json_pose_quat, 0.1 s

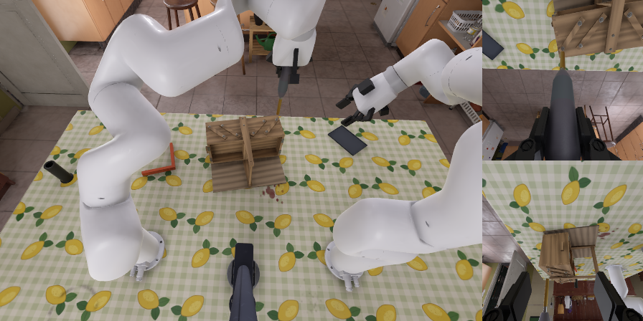R 480 -326 254, 0 57 -82, -100 -1 0, 75. L 527 -109 382, 33 1 -95, -3 100 0, 31. Camera -89 3 796, 55 2 -83, 4 -100 0
{"right": {"position": [0.480, -0.326, 0.254], "rotation": [0.211, -0.677, 0.672, 0.213], "gripper": 0.075}, "left": {"position": [0.527, -0.109, 0.382], "rotation": [0.165, -0.013, 0.986, 0.003], "gripper": 0.031}}

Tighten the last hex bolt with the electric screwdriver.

{"left": {"position": [0.526, -0.109, 0.372], "rotation": [0.166, -0.014, 0.986, 0.003], "gripper": 0.001}}
